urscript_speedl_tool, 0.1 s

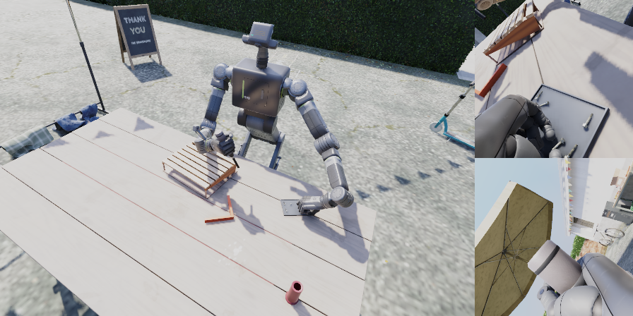R 31 619 871, 87 -50 6, 0 -12 -99, 0, tips 36 65 101, 20 35 72, 6 33 72, -9 29 68, -21 28 67. L 376 945 735, -5 100 3, 89 5 -45, 4, tips 18 -33 107, 18 -61 108, 6 -43 74, -10 -41 66, -22 -39 60. Base. Camera 948, 3 65 76, 100 -5 0

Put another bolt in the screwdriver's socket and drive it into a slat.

speedl(in_tool([0.000, 0.000, 0.000, 0.00, 0.00, 0.00]), a=5) # right
rq_move(255) # right
set_thumb([0.000, 0.000, 0.000]) # right
set_index([0.000, 0.000, 0.000]) # right
set_middle([0.000, 0.000, 0.000]) # right
set_ring([0.000, 0.000, 0.000]) # right
set_little([0.000, 0.000, 0.000]) # right
speedl(in_tool([-0.003, 0.005, 0.008, 0.00, 0.00, 0.00]), a=5) # left
rq_move(244) # left
set_thumb([0.000, 0.000, 0.000]) # left
set_index([0.000, 0.000, 0.000]) # left
set_middle([0.000, 0.000, 0.000]) # left
set_ring([0.000, 0.000, 0.000]) # left
set_little([0.000, 0.000, 0.000]) # left
set_base([0.000, 0.000, 0.00])
